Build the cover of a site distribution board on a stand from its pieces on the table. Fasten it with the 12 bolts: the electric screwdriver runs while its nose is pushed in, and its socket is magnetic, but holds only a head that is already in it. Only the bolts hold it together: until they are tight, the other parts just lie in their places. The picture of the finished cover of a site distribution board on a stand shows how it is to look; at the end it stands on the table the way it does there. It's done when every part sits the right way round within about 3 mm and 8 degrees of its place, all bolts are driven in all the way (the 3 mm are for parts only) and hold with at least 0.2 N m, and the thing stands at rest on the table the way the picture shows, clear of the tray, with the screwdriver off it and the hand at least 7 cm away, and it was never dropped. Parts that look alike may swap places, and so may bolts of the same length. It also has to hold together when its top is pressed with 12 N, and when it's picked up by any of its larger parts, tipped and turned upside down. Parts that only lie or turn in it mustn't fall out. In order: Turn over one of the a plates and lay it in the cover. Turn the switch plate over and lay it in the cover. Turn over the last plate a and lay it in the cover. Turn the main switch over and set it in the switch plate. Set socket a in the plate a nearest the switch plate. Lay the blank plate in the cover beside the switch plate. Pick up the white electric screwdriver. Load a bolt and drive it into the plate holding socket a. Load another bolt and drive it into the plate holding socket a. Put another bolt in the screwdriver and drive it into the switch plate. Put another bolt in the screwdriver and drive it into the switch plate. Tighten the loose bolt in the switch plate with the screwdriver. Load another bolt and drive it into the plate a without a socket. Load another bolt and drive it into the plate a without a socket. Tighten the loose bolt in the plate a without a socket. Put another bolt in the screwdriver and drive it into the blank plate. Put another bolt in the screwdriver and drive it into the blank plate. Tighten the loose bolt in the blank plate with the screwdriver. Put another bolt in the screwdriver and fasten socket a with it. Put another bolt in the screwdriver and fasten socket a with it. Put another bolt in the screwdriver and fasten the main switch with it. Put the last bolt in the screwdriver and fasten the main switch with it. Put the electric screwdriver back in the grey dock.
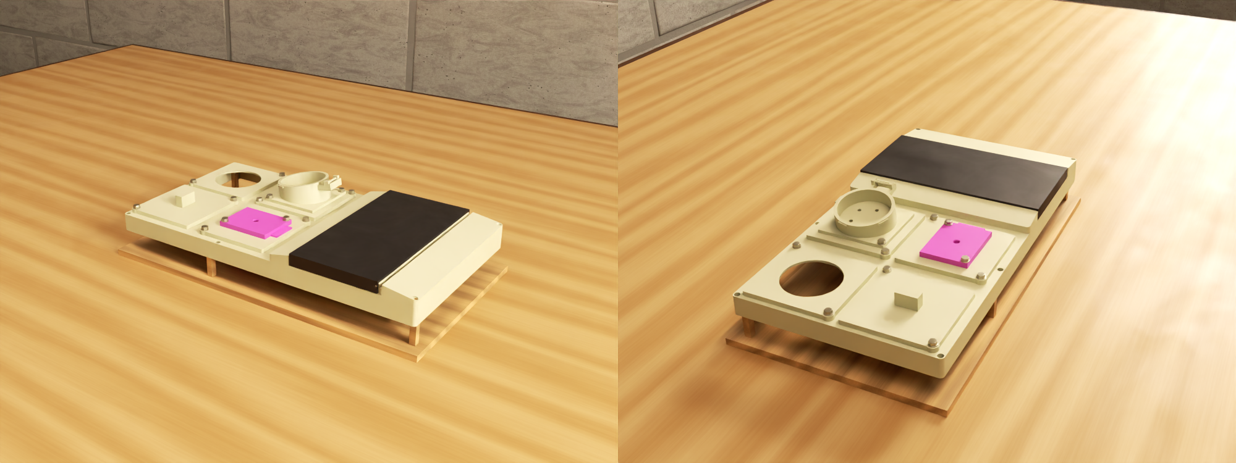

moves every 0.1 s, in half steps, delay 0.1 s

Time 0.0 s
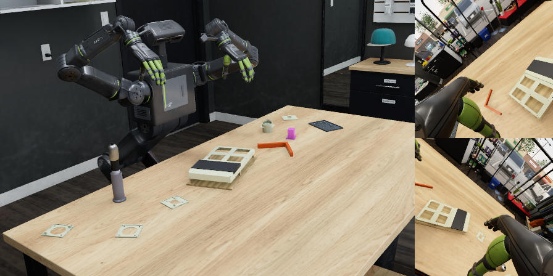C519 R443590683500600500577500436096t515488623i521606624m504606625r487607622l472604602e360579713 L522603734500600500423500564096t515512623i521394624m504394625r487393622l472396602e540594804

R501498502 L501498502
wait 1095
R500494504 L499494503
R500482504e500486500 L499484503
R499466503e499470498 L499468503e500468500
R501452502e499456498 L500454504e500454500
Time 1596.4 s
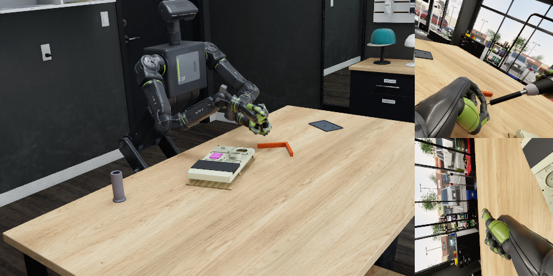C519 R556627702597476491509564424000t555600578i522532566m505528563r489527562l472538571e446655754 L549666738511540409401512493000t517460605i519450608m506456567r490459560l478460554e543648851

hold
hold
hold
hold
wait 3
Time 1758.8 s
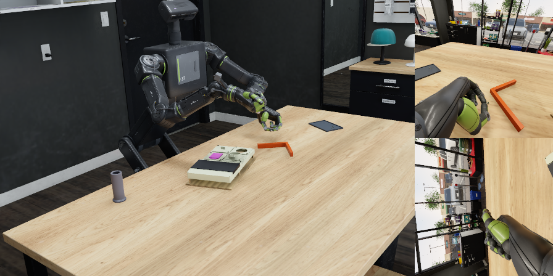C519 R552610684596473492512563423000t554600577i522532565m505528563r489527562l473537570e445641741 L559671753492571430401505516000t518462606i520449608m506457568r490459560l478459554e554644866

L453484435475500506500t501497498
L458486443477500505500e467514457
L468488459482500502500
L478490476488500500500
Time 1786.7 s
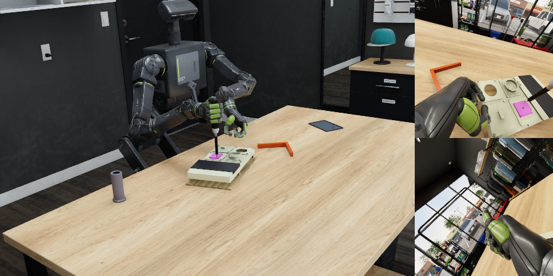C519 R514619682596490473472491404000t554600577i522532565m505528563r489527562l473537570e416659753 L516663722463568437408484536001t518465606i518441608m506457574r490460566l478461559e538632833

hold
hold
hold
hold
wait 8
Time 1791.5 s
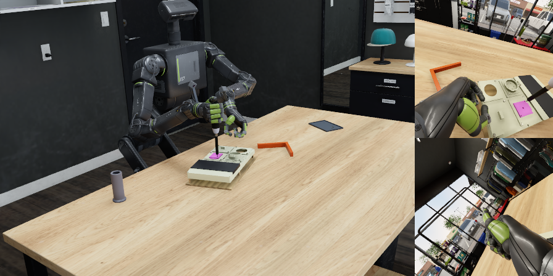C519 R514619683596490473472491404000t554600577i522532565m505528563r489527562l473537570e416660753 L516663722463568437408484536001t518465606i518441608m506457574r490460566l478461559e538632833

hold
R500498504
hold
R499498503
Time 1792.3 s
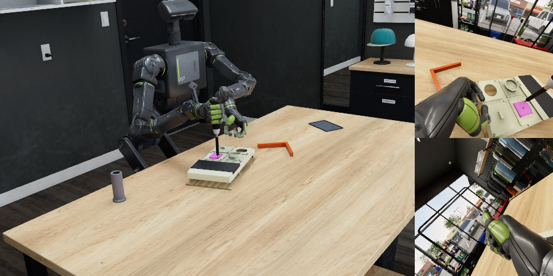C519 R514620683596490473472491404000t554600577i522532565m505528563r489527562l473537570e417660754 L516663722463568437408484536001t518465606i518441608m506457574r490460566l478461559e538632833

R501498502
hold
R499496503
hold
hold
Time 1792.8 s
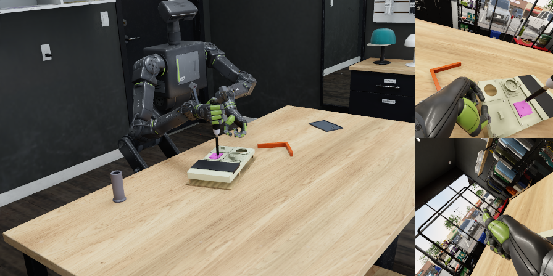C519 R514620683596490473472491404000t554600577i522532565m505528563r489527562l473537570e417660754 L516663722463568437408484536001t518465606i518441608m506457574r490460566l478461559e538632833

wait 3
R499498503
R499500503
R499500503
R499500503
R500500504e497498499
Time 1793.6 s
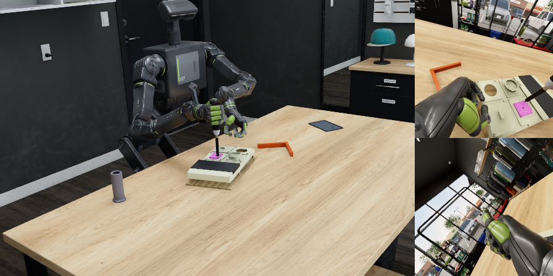C519 R514621683596490473472491404000t554600577i522532565m505528563r489527562l473537570e417661754 L516663722463568437408484536001t518465606i518441608m506457574r490460566l478461559e538632833

R500500504
hold
R499498503
hold
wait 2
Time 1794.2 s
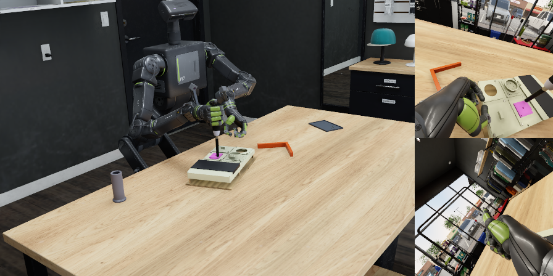C519 R514622683596490473472491404000t554600577i522532565m505528563r489527562l473537570e416661754 L516663722463568437408484536001t518465606i518441608m506457574r490460566l478461559e538632833

hold
hold
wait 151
R499498503 L507498507502498499500e507490500
R501500502 L517498513t500501500i500498500
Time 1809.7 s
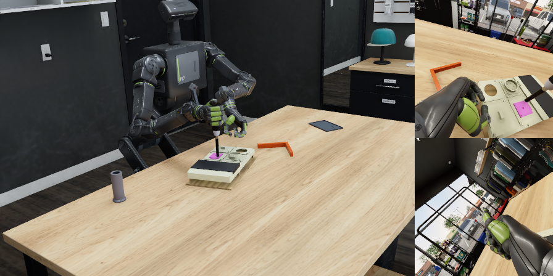C519 R514622683596491473472491404000t554600577i522532565m505528563r489527562l473537570e416660754 L516663722464569437408484535001t518465606i518441608m506457574r490460566l478461559e538631833

R500504504 L536500525503498498500e530478514
R500508504 L553504536507496496500
L568506545509496495500t500501500
R499508503 L579508552510496494500e547490542
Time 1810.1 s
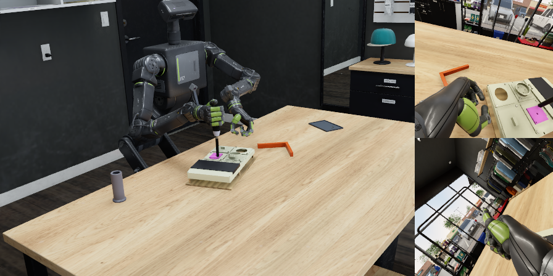C519 R514622683596491473472490404000t554600577i522532565m505528563r489527562l473537570e417661755 L527665729467572439407485532003t517466606i518439608m506457574r490460566l478461559e546629839

L587506554512494493500
L592504554512494493500
L589502553510496494500e539486549
R498506501 L584504556510496494500
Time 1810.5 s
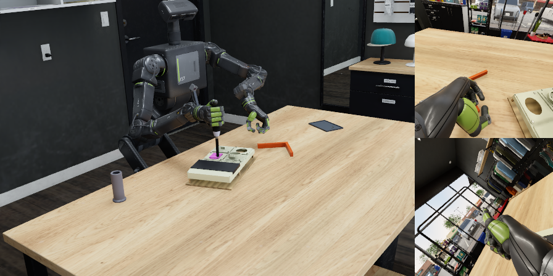C519 R514623683596491473472490404000t554600577i522532565m505528563r489527562l473537570e416661755 L547666741473579444405487527004t517467606i518439608m506457574r490460566l478461559e555626849

L581506556510494494500
R500506500 L585508554510494494500e528486542
L584508552510494494500
R501506502 L583508550512494493500
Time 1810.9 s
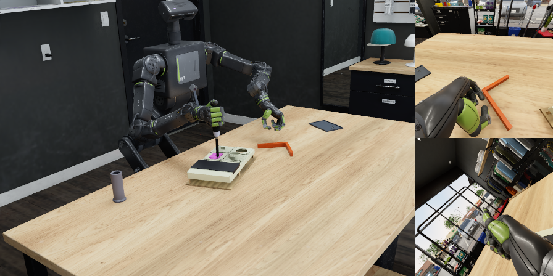C519 R515623683596491473472490404000t554600577i522532565m505528563r489527562l473537570e416661755 L563668751479583449403489523004t517467606i518439608m506457574r490460566l478461559e560624857

L578508551512494493500
L580506554510494494500e519484538
R498506501 L579508557510496494500
L582508560509496492500
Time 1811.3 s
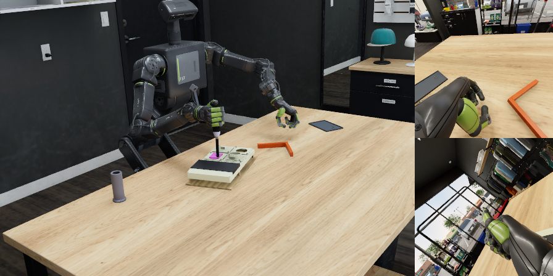C519 R515623683596491473472490404000t554600577i522532565m505528563r489527562l473537570e416661755 L583671765486589456402493518004t517467606i518439608m506457574r490460566l478461559e565621867

L584508561510494494500
R498506501 L587506557512494493500e511486529
R497508499 L586504555512494493500
L584502556510494494500
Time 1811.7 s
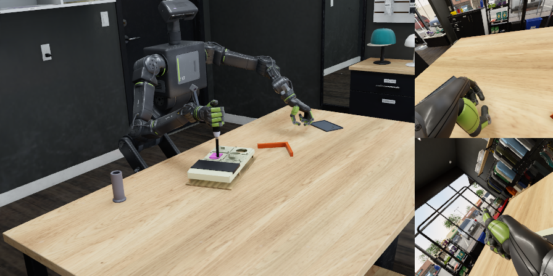C519 R515623683596491473472490404000t554600577i522532565m505528563r489527562l473537570e416661755 L602673778492593463401497513004t517467606i518439608m506457574r490460566l478461559e568618874

L586504555509494492500
L589508553511494491500e502490508
L583508550512494493500
L578504551510494494500
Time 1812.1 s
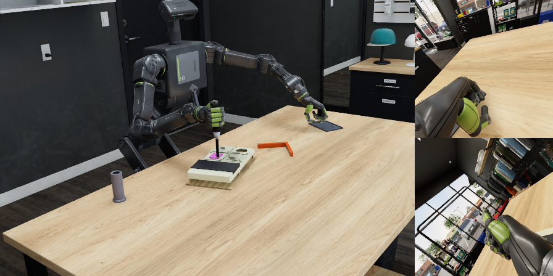C519 R515623683596491473472490404000t554600577i522532565m505528563r489527562l473537570e416661755 L619675788498595470400500509004t517467606i518439608m506457574r490460566l478461559e568617877

L570504549509494492500
R498506501 L563502546507496493500
R498508501 L549500533507496496500
L531498521
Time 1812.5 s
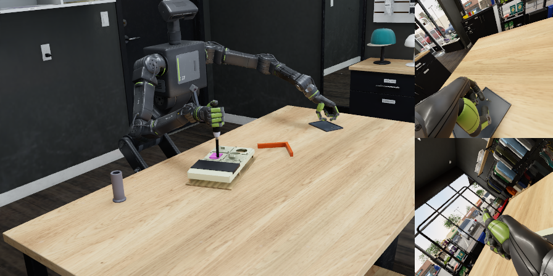C519 R515623683596491473472490404000t554600577i522532565m505528563r489527562l473537570e416661755 L635676799502597476400504506004t517467606i518439608m506457574r490460566l478461559e569617877

R497508499 L514498508
R497508499 L504498502501500497500
hold
R498508501
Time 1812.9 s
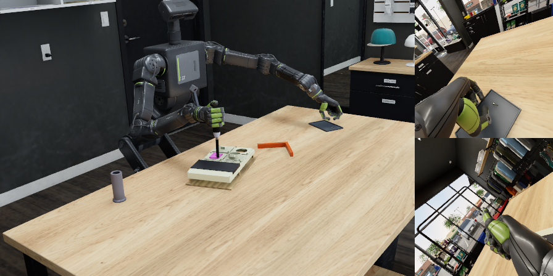C519 R515624683596491473472490404000t554600577i522532565m505528563r489527562l473537570e416661755 L638676800504597477400505506004t517467606i518439608m506457574r490460566l478461559e568617876

hold
hold
hold
hold
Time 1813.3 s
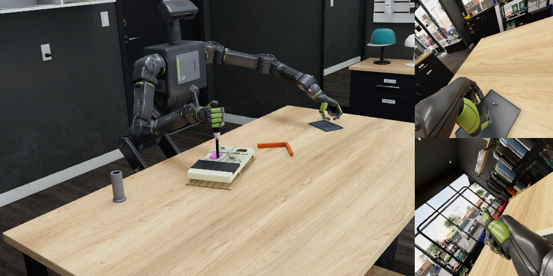C519 R515624683596491473473490404000t554600577i522531564m505528562r489526561l473537570e416661755 L638676800504597477400505506004t517467606i518439608m506457574r490460566l478461559e568617876

Rl500500498
hold
hold
hold
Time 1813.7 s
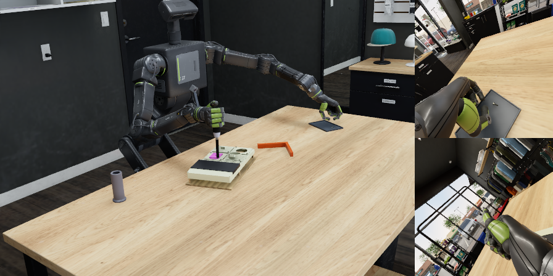C519 R515624683596491473473490404000t554600577i522532565m505528563r489527562l473537570e416661755 L638676800504597477400505506004t517467606i518439608m506457574r490460566l478461559e568617876

R497508499
R497510499
hold
hold
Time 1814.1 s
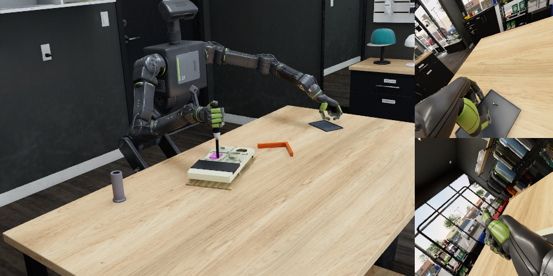C519 R515624683596491473472490404000t554600577i522532565m505528563r489527562l473537570e416661756 L638676800504597477400505506004t517467606i518439608m506457574r490460566l478461559e568617876

hold
hold
hold
hold
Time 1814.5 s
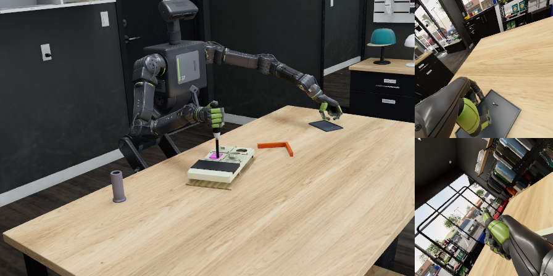C519 R515624683596491473472490404000t554600577i522532565m505528563r489527562l473537570e416661756 L638676800504597477400505505004t517467606i518439608m506457574r490460566l478461559e568617876

hold
hold
hold
hold
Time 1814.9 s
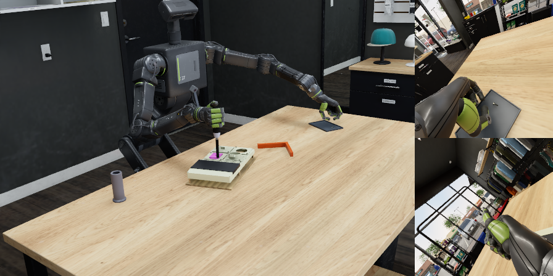C519 R515624683596491473472490404000t554600577i522532565m505528563r489527562l473537570e416661756 L638676800504597477400505506004t517467606i518439608m506457574r490460566l478461559e568617876

hold
hold
hold
hold
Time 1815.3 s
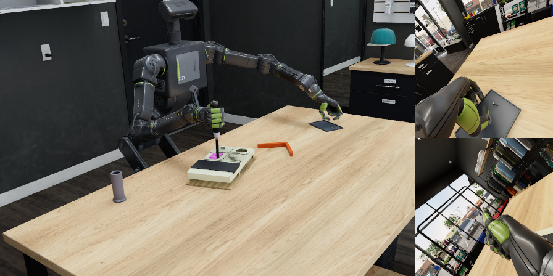C519 R515624683596491473472490404000t554600577i522532565m505528563r489527562l473537570e416661756 L638676800504597477400505506004t517467606i518439608m506457574r490460566l478461559e568617876

hold
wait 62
L499498498
R497504499 L499502494
R498500501 L498508489
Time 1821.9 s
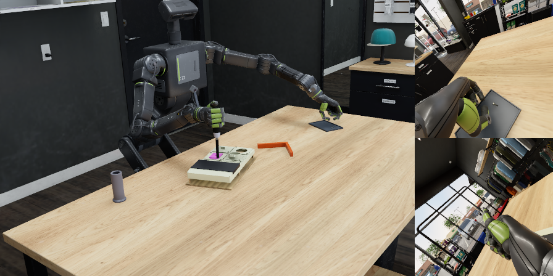C519 R515624683596491473472490404000t554600577i522532565m505528563r489527562l473537570e416661756 L638676800504597477400505505004t517467606i518439608m506457574r490460566l478461559e568617876

R498498501e502504499 L498514485500502500500
R497496499 L497518480
R496498490506502499500 L496522482e490506469
R497500480512502497500 L497522488500502500500
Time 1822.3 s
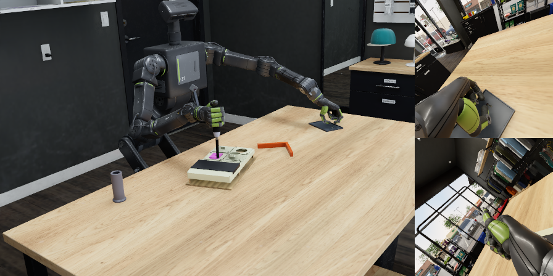C519 R515623682596492473472492404000t554600577i522532565m505528563r489527562l473537570e416660754 L637681796503597477400505507004t517467606i518439608m506457574r490460566l478461559e567619870

R493502469520500495500 L498520497
R489504460525500494500e494476471 L498518501
R489506455528500492500 L499508503
R488508453528500492500e497472472 L498506501
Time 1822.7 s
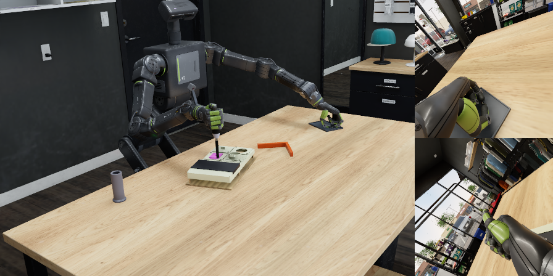C519 R513624674595493471472510405000t554600577i522532565m505528563r489527562l473537570e416655749 L637684795503597477400505507003t518466605i518439608m506457574r490460566l478461559e566621868

R488510458526500493500
R491510466525500494500 Lt500496501i500505500
R495508477518500496500 L499506503
R496504486511500498500 Li500505500
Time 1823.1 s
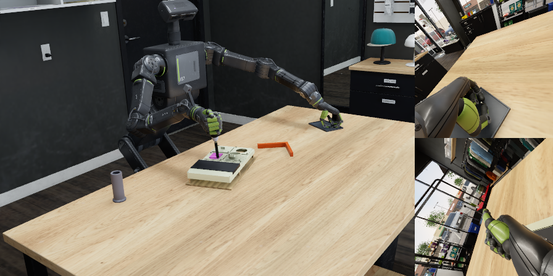C519 R511626666595494470473527408000t554600577i522532565m505528563r489527562l473537570e415651745 L637684795503597477400505507000t518464605i518442608m506457574r490460566l478461559e565621867

R499498494506500499500 Li501505500
R499492498 Li501505500
R498484497e499490494 Lt500499501
R498476497 Lt500499501
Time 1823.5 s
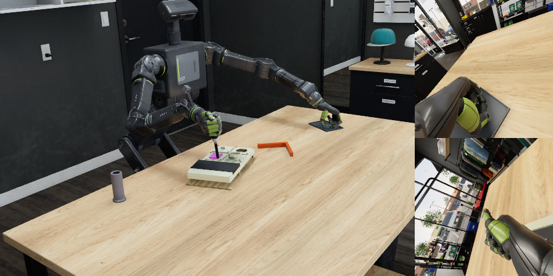C519 R511626664595494470473531409000t554600577i522532565m505528563r489527562l473537570e415649743 L637684795503597477400505507000t518462605i519448608m506457574r490460566l478461559e566621867

R497476499 Lt500502501
R499478503 Lt500499500i500502499m500500499r500500499
R499472503 Lm500500497r500500497l501499498
R499468503 Li500503499
